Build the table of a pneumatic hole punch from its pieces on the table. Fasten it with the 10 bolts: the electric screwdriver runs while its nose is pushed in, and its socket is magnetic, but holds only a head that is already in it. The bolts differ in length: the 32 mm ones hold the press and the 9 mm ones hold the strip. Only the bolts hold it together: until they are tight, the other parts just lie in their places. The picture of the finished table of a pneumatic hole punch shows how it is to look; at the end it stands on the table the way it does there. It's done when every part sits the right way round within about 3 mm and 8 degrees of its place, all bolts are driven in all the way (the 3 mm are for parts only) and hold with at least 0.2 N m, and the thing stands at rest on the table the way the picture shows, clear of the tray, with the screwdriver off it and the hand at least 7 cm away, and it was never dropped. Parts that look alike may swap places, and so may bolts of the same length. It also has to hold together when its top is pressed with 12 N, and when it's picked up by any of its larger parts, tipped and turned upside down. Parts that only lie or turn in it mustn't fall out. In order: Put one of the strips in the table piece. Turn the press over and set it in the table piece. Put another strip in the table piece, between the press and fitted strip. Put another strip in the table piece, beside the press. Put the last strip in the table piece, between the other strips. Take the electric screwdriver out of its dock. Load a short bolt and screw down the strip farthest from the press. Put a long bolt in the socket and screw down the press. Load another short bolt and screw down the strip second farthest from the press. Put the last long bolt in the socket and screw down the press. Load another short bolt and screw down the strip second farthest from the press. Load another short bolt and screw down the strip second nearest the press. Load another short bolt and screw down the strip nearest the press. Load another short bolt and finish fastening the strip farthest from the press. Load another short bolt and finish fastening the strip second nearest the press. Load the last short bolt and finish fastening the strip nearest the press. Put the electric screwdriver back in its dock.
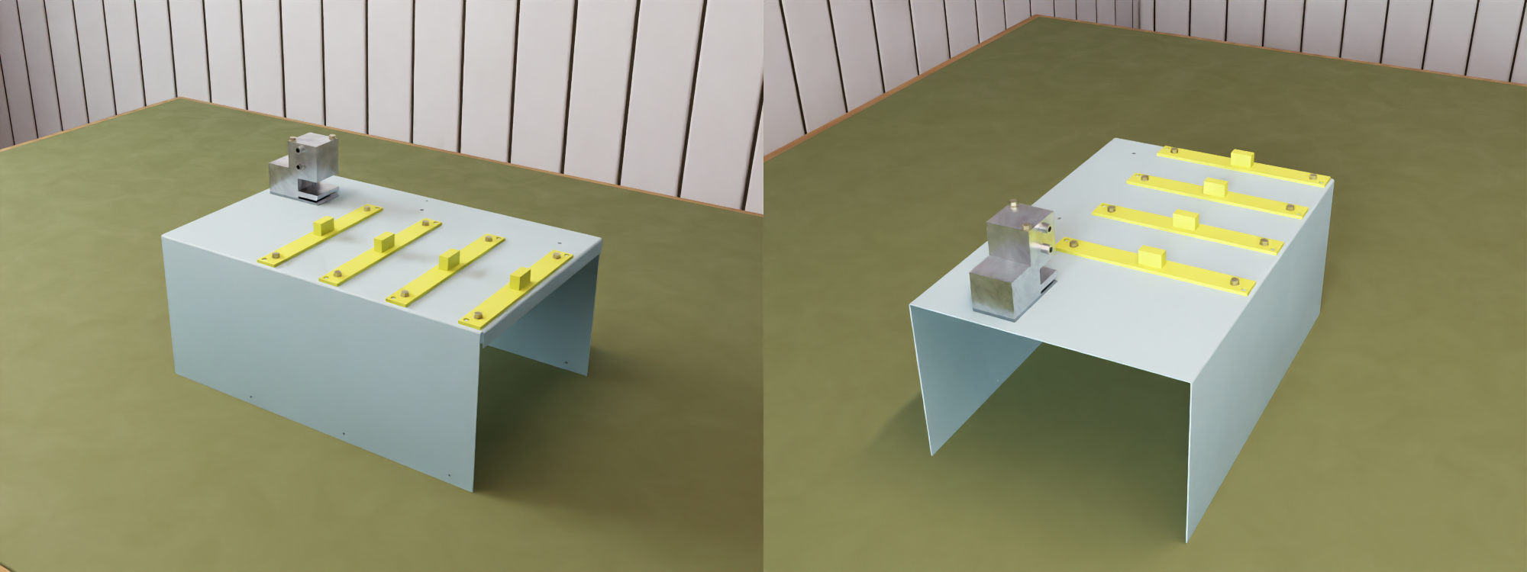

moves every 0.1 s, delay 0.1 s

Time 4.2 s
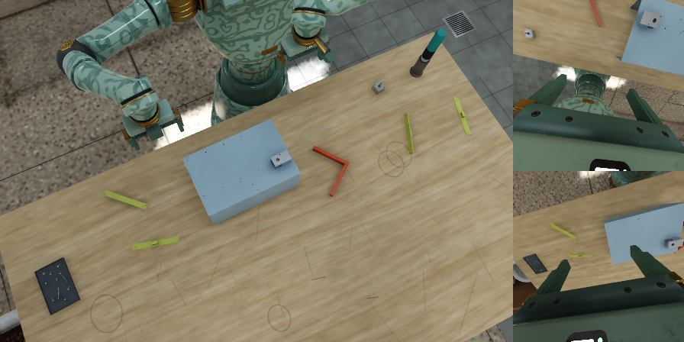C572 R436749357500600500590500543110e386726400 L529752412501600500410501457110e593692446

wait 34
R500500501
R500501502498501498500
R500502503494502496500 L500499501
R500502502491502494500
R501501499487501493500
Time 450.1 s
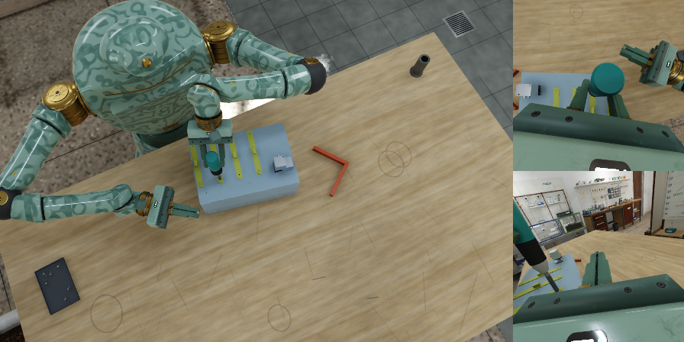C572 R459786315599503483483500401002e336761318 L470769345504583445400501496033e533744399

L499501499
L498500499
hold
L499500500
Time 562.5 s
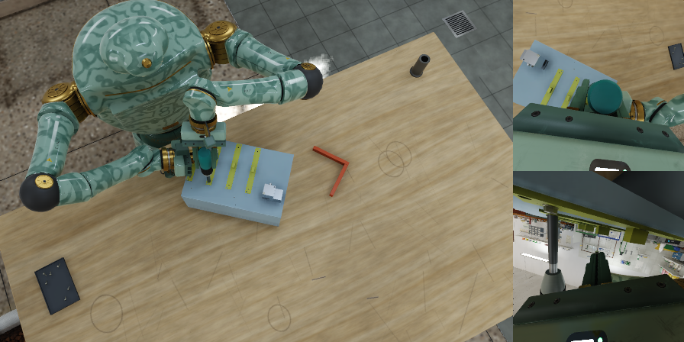C572 R469794363597520517476540588002e371740318 L464770345497586450400495498033e531745396

hold
hold
hold
hold
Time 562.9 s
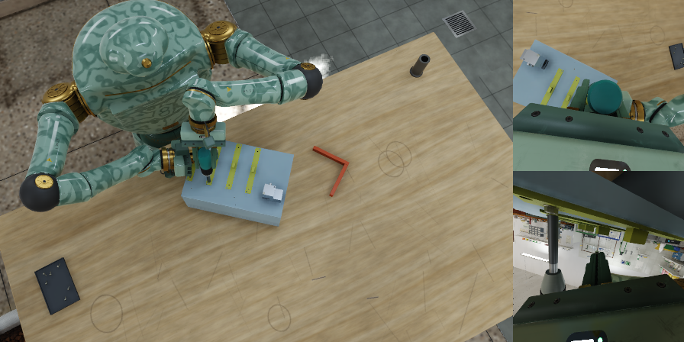C572 R469794363597520517476540588002e371740318 L464770345497586450400495498033e531745396

hold
hold
hold
hold
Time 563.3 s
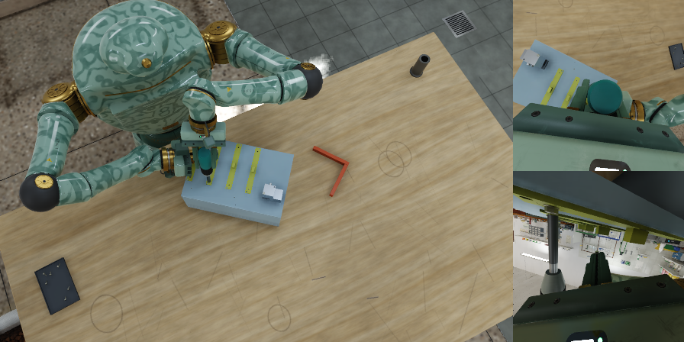C572 R469794363597520517476540588002e371740318 L464770345497586450400495498033e531745396

hold
hold
hold
hold
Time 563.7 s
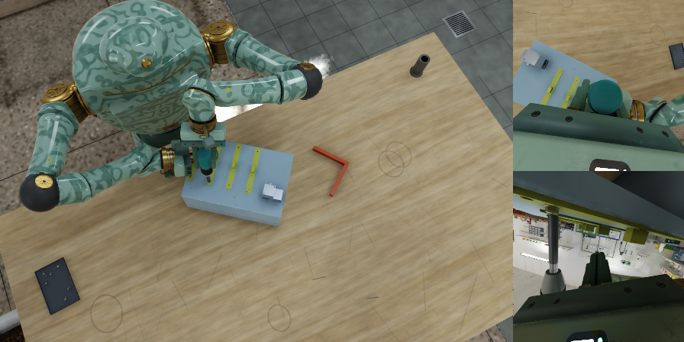C572 R469794363597520517476540588002e371740318 L464770345497586450400495498033e531745396

hold
hold
hold
hold
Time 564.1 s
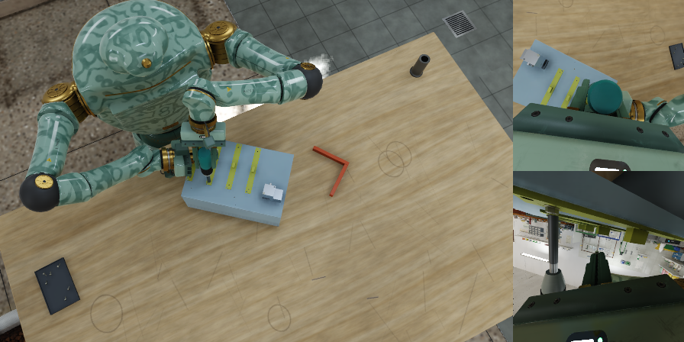C572 R469794363597520517476540588002e371740318 L464770345497586450400495498033e531745396

hold
hold
hold
hold
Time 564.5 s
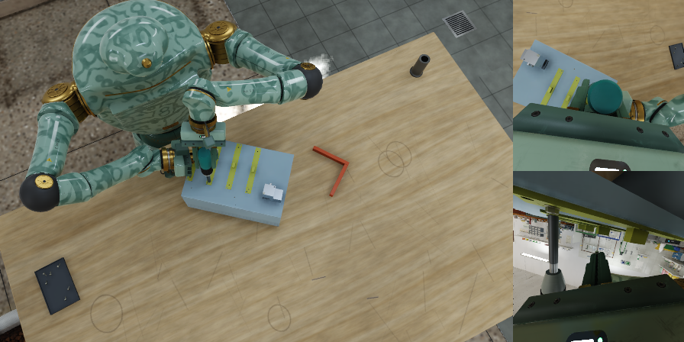C572 R469794363597520517476540588002e371740318 L464770345497587450400496498033e531745396

hold
L500501501
L500500501
hold
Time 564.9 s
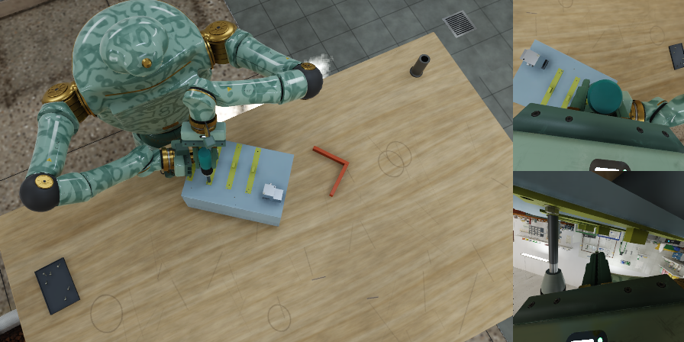C572 R469794363597520517476540588002e371740318 L464770345497586450400496498033e531745396

hold
hold
hold
hold
